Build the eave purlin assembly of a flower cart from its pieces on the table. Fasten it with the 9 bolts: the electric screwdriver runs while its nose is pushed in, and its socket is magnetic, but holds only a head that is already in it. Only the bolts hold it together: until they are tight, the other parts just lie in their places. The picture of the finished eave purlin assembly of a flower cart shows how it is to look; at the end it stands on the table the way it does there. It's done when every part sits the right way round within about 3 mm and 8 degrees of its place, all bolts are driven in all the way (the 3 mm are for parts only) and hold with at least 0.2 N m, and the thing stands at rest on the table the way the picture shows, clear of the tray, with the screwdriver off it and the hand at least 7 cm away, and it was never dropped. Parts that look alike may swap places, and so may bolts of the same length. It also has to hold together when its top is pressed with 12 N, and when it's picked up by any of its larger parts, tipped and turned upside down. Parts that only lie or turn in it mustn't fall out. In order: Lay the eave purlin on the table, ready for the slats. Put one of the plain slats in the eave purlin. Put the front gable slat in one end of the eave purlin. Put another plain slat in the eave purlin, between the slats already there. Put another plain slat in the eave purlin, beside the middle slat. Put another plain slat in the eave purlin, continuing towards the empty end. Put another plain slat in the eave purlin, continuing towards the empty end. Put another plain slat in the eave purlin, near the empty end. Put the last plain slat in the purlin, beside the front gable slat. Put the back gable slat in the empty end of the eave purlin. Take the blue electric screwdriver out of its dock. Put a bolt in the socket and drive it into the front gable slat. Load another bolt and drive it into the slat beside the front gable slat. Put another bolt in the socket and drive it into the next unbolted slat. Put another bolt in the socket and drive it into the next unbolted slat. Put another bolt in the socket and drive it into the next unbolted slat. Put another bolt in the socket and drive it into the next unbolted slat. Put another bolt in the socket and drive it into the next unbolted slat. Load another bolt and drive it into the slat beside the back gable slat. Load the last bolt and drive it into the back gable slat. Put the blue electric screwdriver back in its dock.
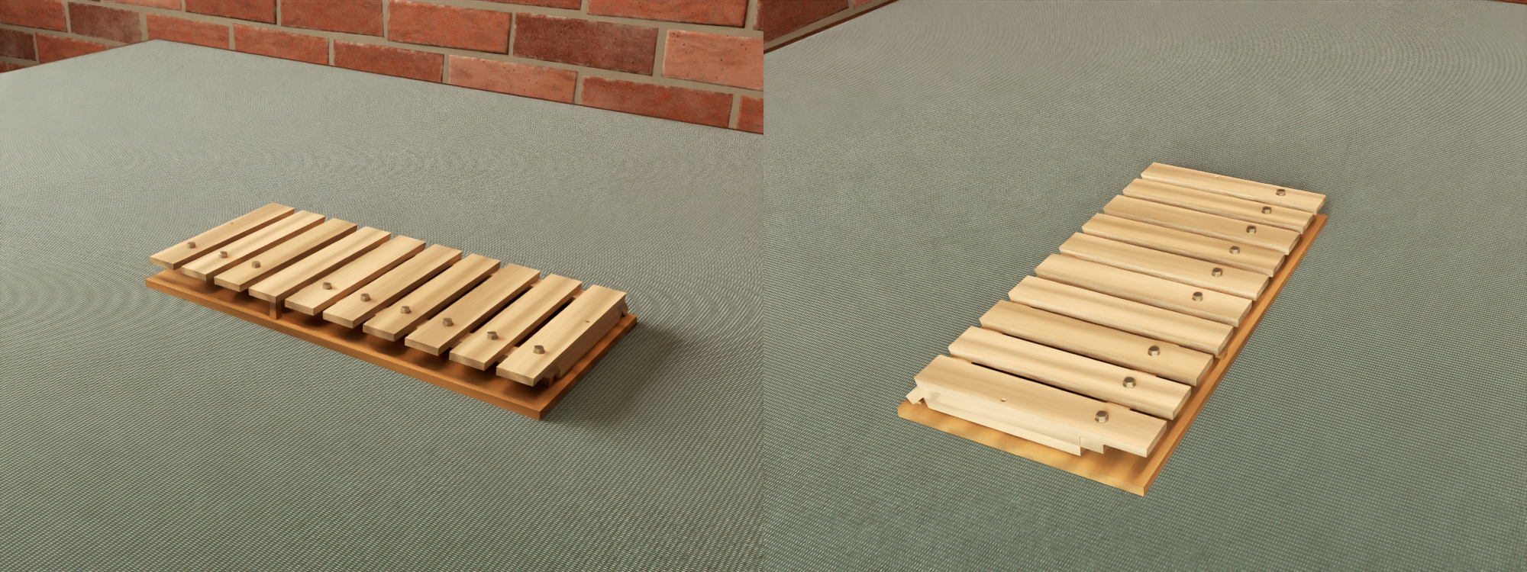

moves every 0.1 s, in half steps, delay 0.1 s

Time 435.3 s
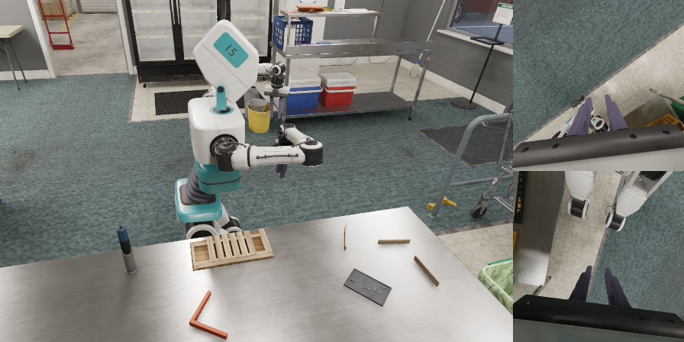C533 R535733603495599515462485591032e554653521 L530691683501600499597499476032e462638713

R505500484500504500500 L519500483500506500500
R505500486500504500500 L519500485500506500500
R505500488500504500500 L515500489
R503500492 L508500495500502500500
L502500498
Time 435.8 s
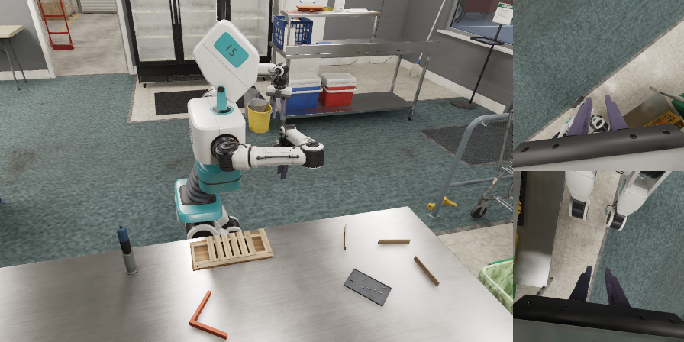C533 R536733600495599515465484592032e554653518 L533691680501600499596499473032e466636712

hold
L500500500
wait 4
B503500500
B511500499
B522500498
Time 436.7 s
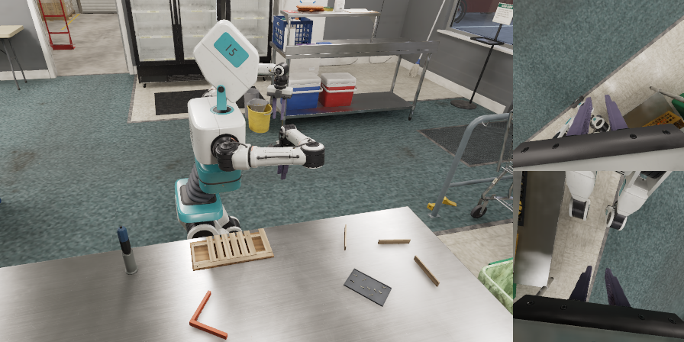C533 R536732600496599515465485592032e555653518 L534691680501600499596499472032e467636711

R504502498 L506502498 B534500498
B544500498
B552500497
L504502500 B558500496
R500500498500502500500 L504502498500502500500 B562500496
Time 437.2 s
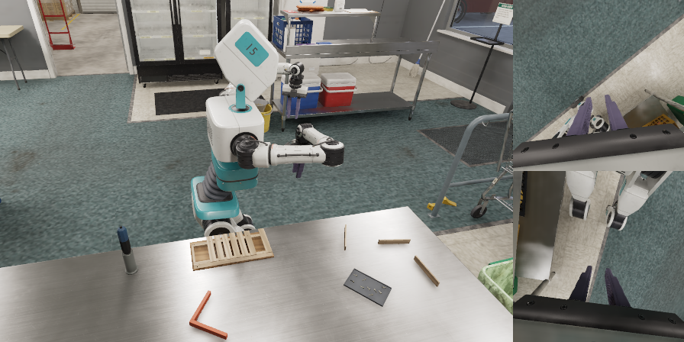C533 R559733605496599515465485593032e573653521 L557691685501600499596499471032e487636716

B564500496
B564499496
B561499496
B556500496
L498498500 B549500497
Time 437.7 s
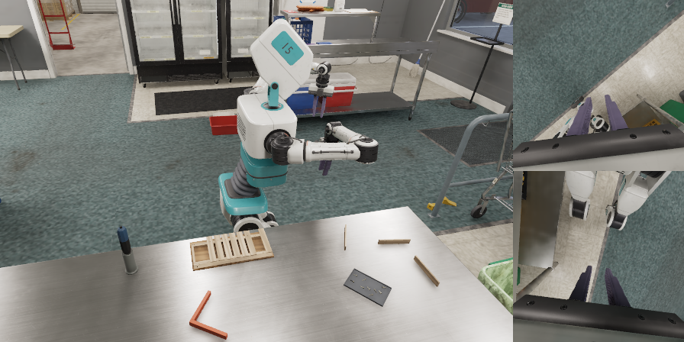C533 R593733612496599515468485593032e606653528 L593691692501600499595499469032e523636724

R498500502 L496498502 B541500498
B531500498
B519500498
R498498500500498500500 L496498502500498500500 B508500499
R498498502 L494498502
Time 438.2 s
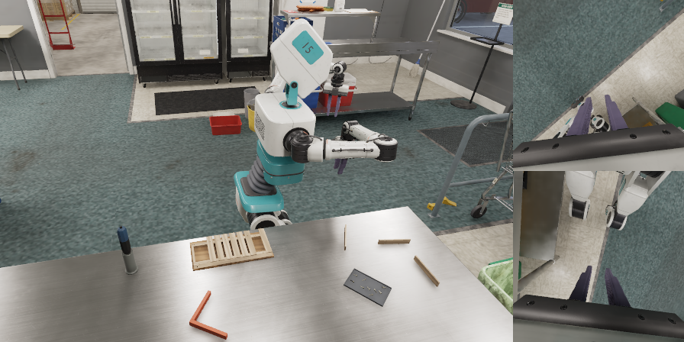C533 R610733616496599515468485594032e625653532 L611691695501600499595499468032e544636729

hold
hold
hold
R500500500 L500500500
hold
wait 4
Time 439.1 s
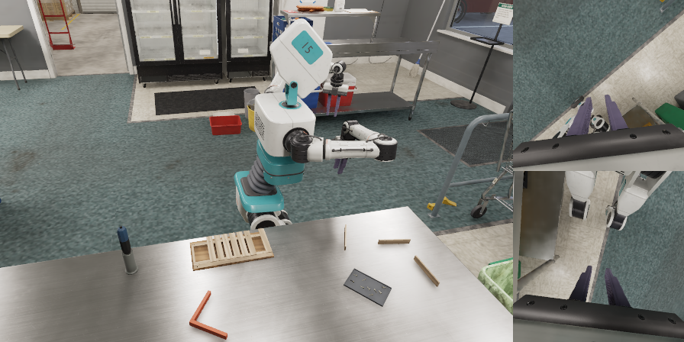C533 R610733616496599515468485593032e625653533 L610691696501600499595499469032e544636729

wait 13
R500498500
R500490498
R502482494500504500500
R506474486498514502500
R511472472498526504500
R517472457498540506500
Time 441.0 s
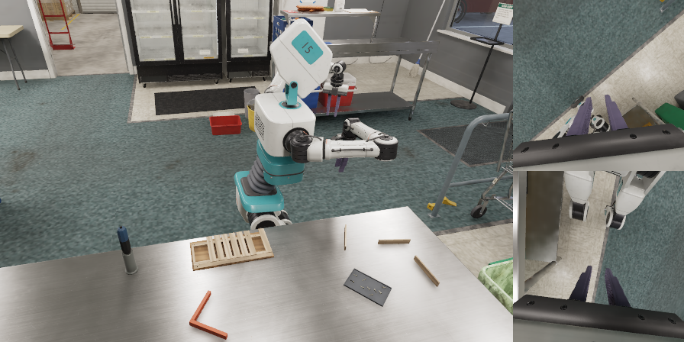C533 R611728614496599515475485596032e625651531 L610691696501600499595499469032e544636729

R522476445496552506500
R526482435494560508500
R526488431494564508500
R526494427494566508500e474490435
R528496427494566508500
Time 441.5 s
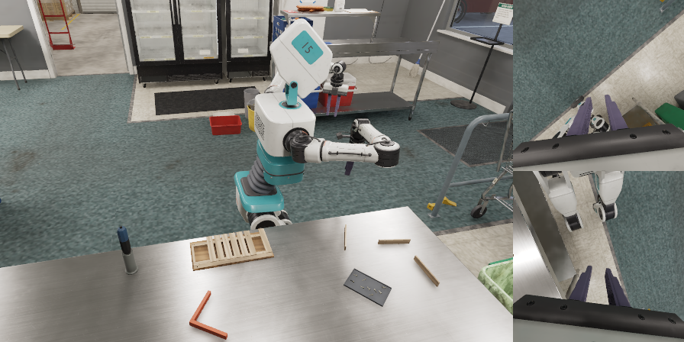C533 R617723597497599513528489595032e621648515 L610691696501600499595499469032e544636729

R528500427496566506500
R526506427496566506500
R526506427494566506500
R528506429494566506500
R528506429494566506500e463502453
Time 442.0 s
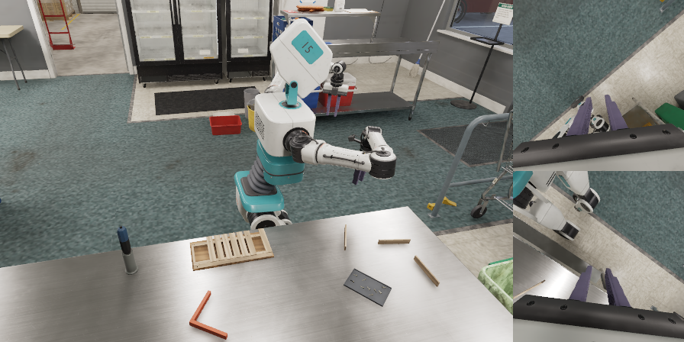C533 R624723578498599511576495564032e611649498 L610691696501600499595499469032e544636729

R528508427494566504503
R528506427496566504500
R528506427496566504500
R528508427494566504500
R528508429494566504495
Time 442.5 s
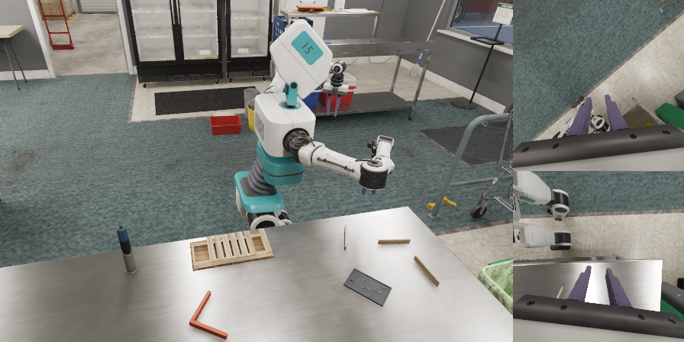C533 R633725556499600508600501500035e601651485 L610691696501600499595499469032e544636729

R528506429496566502500
R528506429496566502500e469504475
R528508429496566502500
R528512429496566502500
R528516429496566502500
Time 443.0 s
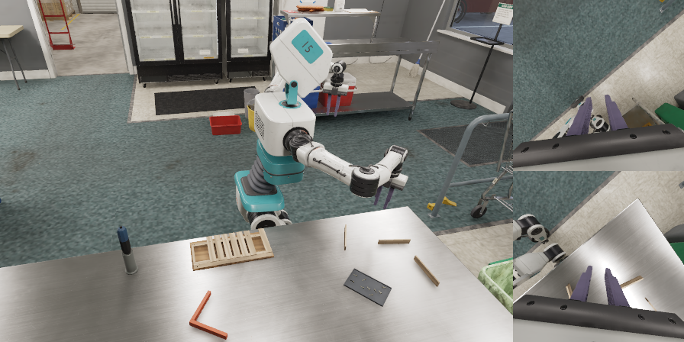C533 R641728537500600505580503440030e592654478 L610691696501600499595499469032e544635729

R528516431496566500500
R526520431496566500500
R526526433496564500500
R524530439496558500500
R520534451496548500500
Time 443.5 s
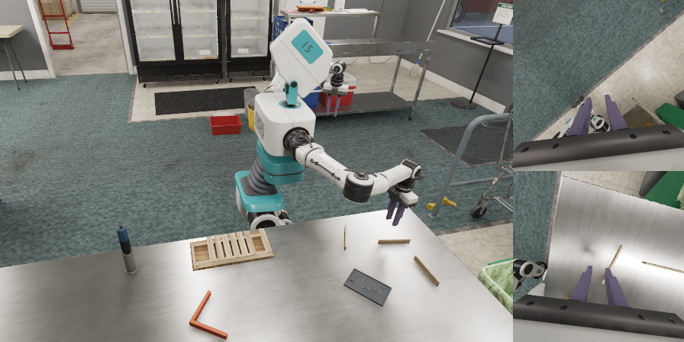C533 R648734517501600502529502404030e586657474 L610691696501600499595499469032e544635730

R513534464496534500500
R509530476498522500500
R504524488
R502516496500502498500
R500508500
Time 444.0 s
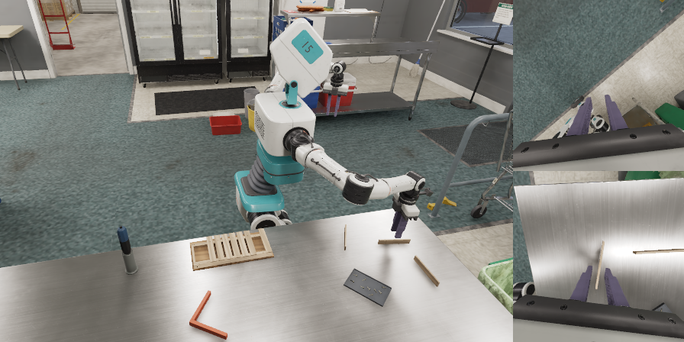C533 R651742510500600500506500400030e586659474 L610691696501600499595499469032e544635729

R500502502500500500500
hold
hold
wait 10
R500502500500500500503
R500506498
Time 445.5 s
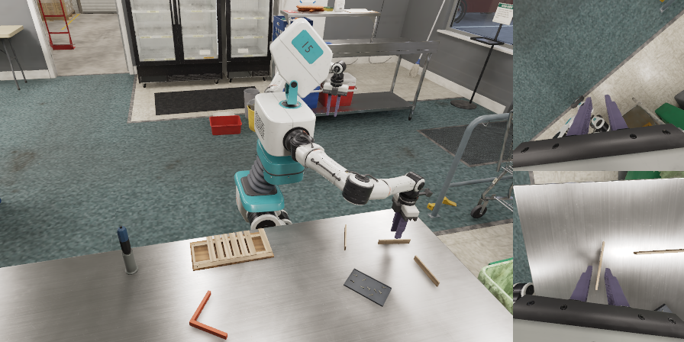C533 R651742510501600500506500400030e586659474 L610691696501600499595499469032e544635730

R502514496500500500497
R504524496
R504530498
R504532498e510498506
R500530498 Le500504500
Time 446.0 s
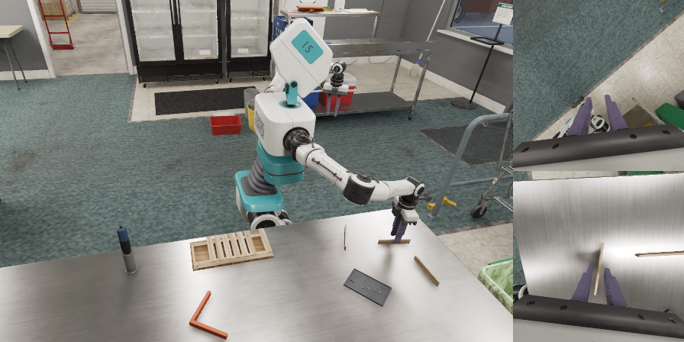C533 R652748510500600500506500400027e588660475 L610691696501600499595499469032e544635729

R500522500e506500502
R500516500
hold
hold
hold
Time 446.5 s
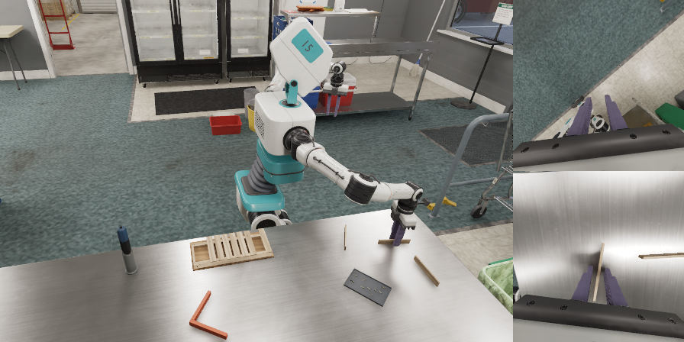C533 R652752509500600500506500400027e589659476 L610691696501600499595499469032e544635730

R500500500500500500473
R500500500
hold
hold
hold
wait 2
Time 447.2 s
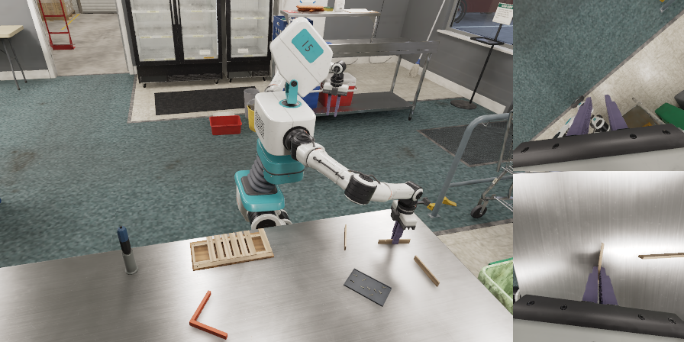C533 R652752509500600500506500400004e589659476 L610691696501600499595499469032e544635730

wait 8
R500500500506500500500
R500500500514500500500
R500500498522500501500
R500500496528500501500
R500500498530500501500
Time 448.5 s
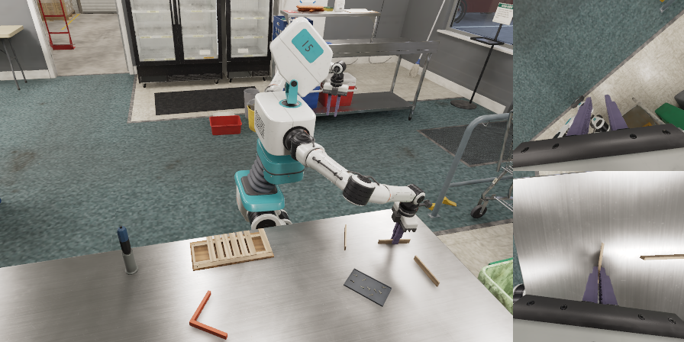C533 R652752509500600510506510401004e587660474 L610691696501600499595499469032e544635730

R500500498526500501500
R500500498518500501500
R500500498510500500514
R500500498504500500505
R500500498502500500509
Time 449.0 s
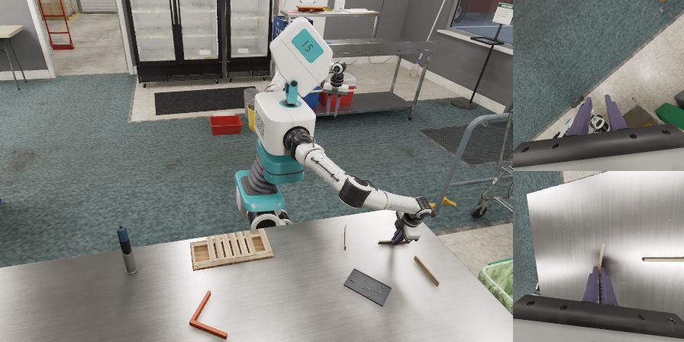C533 R652752509499595530506530405004e584661473 L610691696501600499595499469032e544635730

R500500498
R500498496500500500511
R500498494
R500498494498500500506
R500498494
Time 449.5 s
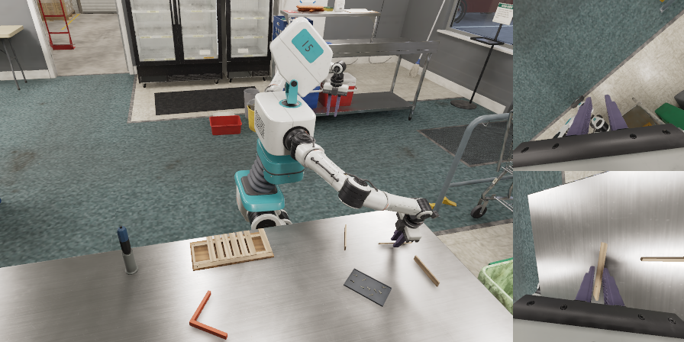C533 R652752508499595531506531405019e584661473 L610691696501600499595499469032e544635730

R500498496500500500505
R500498496
R500498494500500500503
hold
R500498496
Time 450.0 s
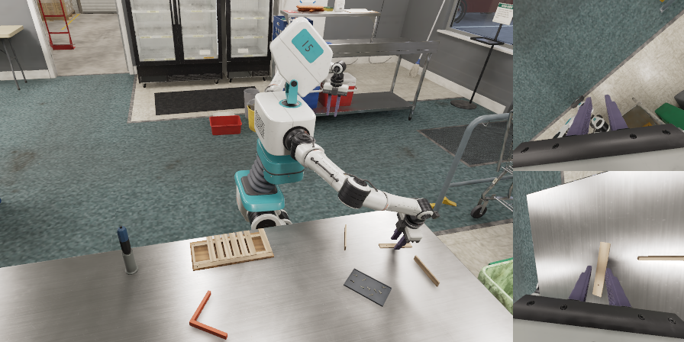C533 R652751506499595530506530405033e583661473 L610691696501600499595499469032e544635730

R500498498496500500500
R500500500490500500500
R500500502482500499500
R500500500476500499504
R500500500472500499500
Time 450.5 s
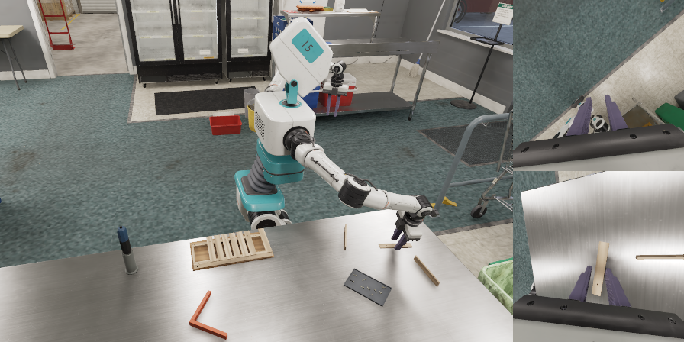C533 R652751506499597523506523403033e584661473 L610691696501600499595499469032e544635730

R500498498472500499505
R502498500478500497500
R500500500484500500500
R498500500490500500500
hold
